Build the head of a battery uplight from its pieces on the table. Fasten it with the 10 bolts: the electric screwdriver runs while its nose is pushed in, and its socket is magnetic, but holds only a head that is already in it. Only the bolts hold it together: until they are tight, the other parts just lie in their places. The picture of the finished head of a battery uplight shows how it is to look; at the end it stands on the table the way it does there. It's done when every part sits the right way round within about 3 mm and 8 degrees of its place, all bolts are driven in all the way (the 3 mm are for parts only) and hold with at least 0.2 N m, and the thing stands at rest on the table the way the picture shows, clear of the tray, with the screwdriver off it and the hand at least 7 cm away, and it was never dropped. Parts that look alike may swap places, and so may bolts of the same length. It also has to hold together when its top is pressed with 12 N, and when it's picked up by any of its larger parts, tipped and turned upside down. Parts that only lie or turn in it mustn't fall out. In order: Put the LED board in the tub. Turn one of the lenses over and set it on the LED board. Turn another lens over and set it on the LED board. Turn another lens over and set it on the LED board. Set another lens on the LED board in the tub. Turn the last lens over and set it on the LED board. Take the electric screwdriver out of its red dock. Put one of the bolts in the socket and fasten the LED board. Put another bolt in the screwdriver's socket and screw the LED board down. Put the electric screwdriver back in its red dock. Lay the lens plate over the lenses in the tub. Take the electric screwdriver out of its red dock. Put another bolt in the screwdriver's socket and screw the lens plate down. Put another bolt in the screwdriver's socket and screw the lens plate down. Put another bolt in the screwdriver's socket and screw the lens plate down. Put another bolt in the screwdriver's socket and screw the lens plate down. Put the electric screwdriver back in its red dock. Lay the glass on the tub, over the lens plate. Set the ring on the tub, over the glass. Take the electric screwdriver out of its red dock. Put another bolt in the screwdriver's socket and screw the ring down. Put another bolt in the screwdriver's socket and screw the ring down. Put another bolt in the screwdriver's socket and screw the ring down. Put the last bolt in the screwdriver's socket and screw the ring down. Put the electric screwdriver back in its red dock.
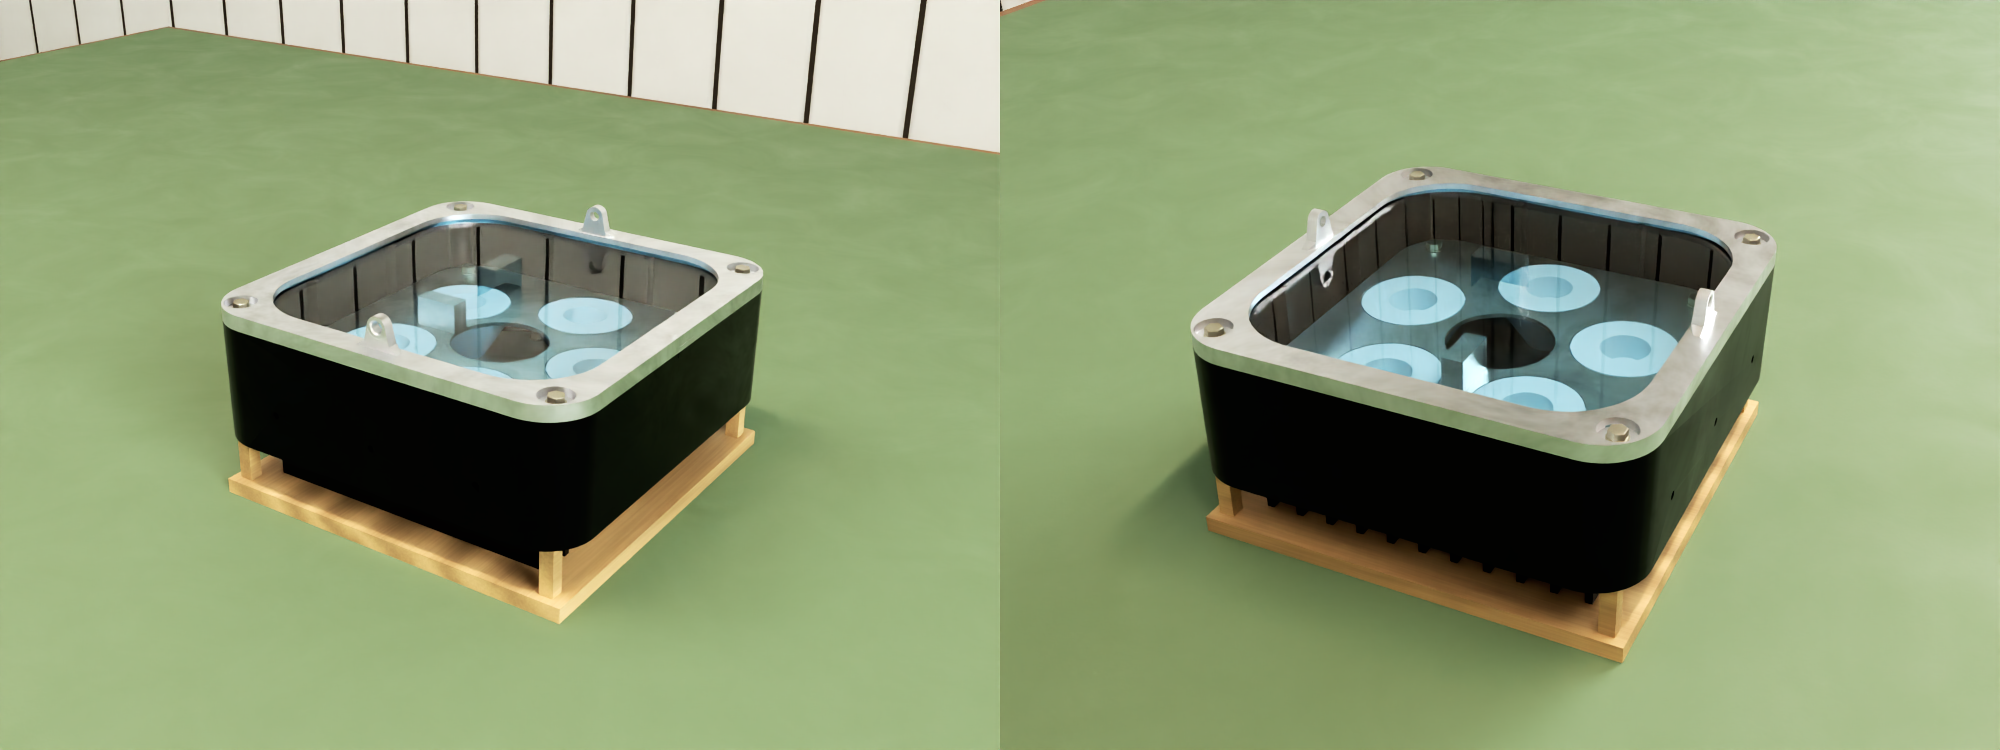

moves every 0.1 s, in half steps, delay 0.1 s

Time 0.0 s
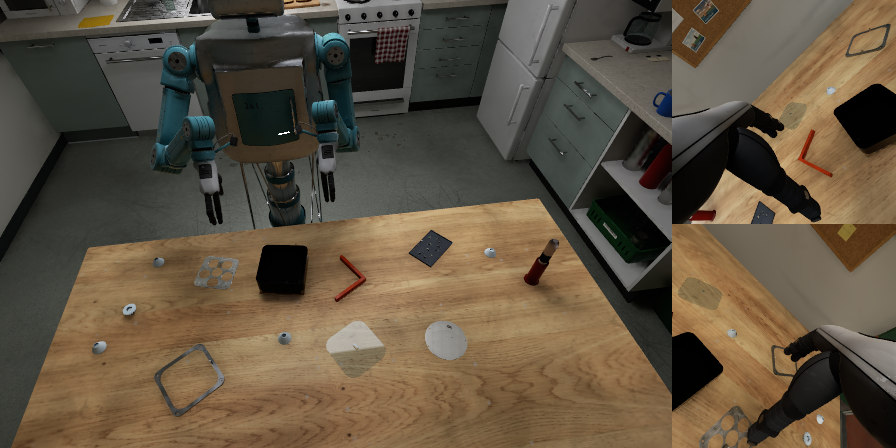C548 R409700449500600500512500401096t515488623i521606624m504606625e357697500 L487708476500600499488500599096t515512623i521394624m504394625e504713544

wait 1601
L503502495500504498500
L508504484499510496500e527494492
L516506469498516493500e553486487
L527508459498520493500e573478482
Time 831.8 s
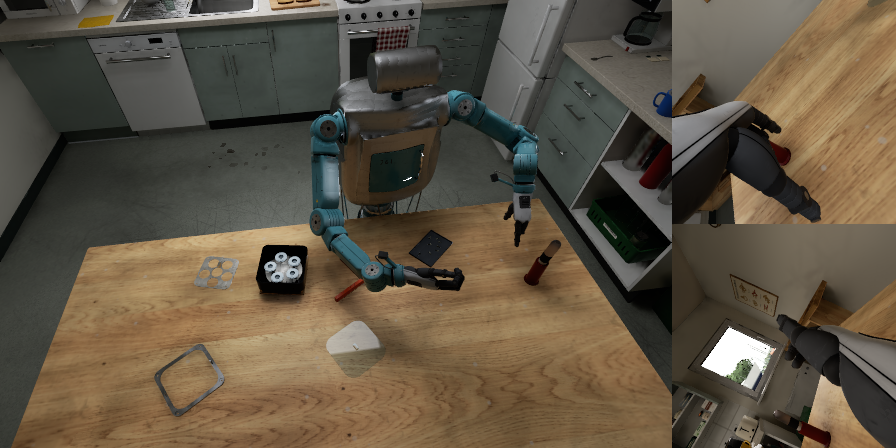C548 R567716408581465547552506415000t565596580i523580605m505584611e486741468 L635751461500600500501500600072t515512623i515395624m507456574e668725551

B477434451
B476434451
B476434451
B477434451
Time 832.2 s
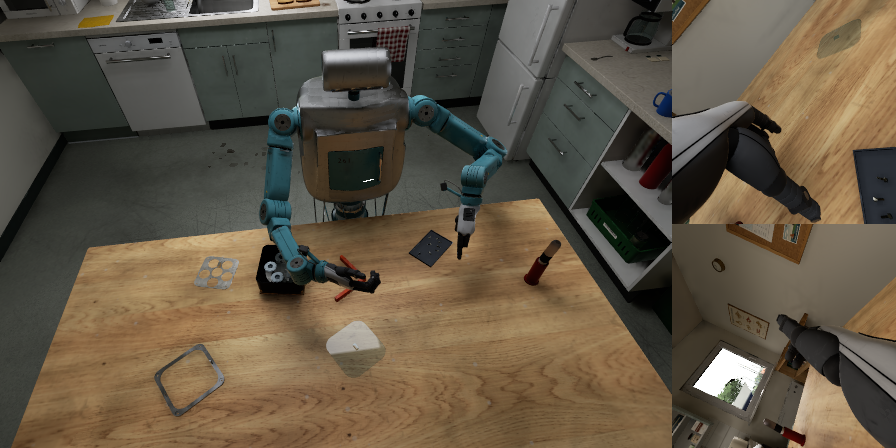C548 R512716409587465534538506408000t565596580i523580605m505584611e441741480 L588751450500600500516500599072t515512623i515395624m507456574e634725534

B478435451
B478437452
B479439454
B480441456
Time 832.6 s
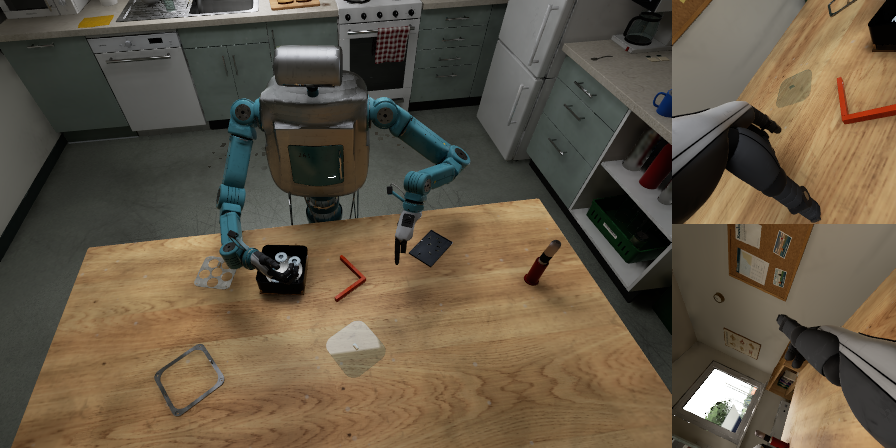C548 R459716417591465520524506403000t565596580i523580605m505584611e400741498 L540751447500600500531500595072t515512623i515395624m507456574e599725522

B481444458
B482447461
B483452464
B485456467
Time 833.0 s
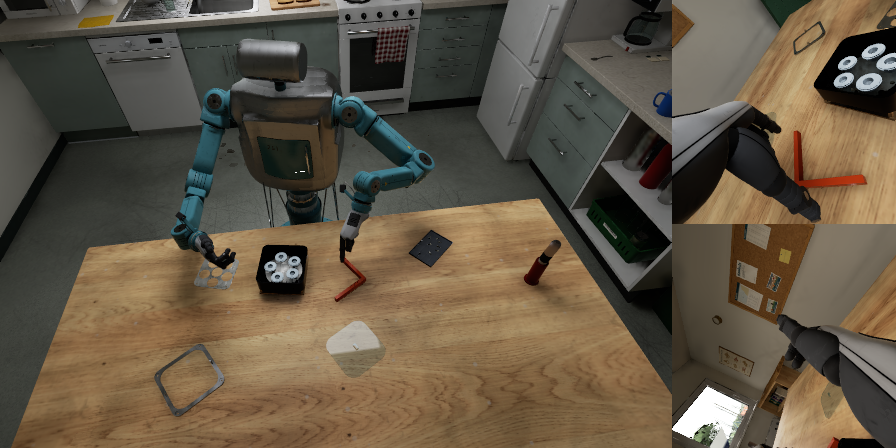C548 R415716431593465508511506401000t565596580i523580605m505584611e366741519 L500751450500600500543500590072t515512623i515395624m507456574e566725517

B488461471
B490466475
B491472479
B492478483
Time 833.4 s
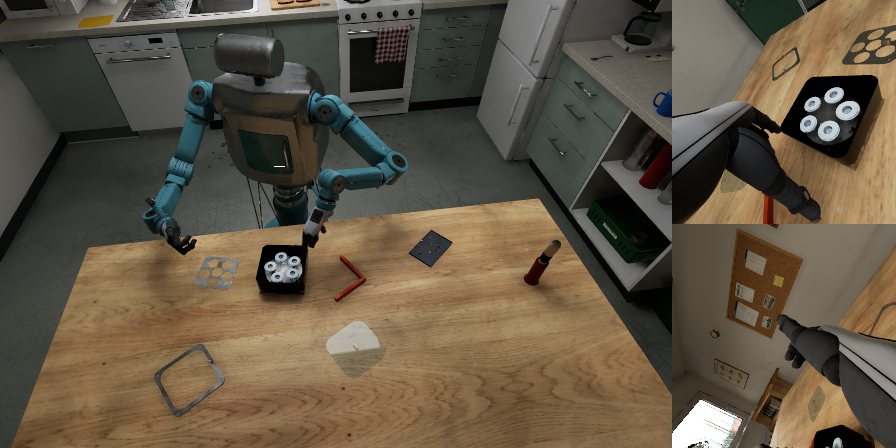C548 R387716443594465500502506400000t565596580i523580605m505584611e344741537 L472751454500600500551500586072t515512623i515395624m507456574e544725515

B495484488
B497490492
hold
hold
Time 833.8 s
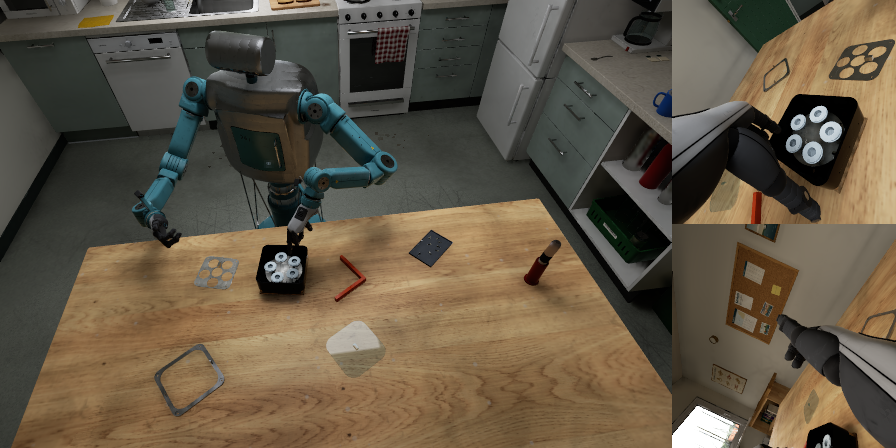C548 R376716448594465497499506400000t565596580i523580605m505584611e335741545 L462751457500600500554500584072t515512623i515395624m507456574e534725515

hold
hold
hold
hold
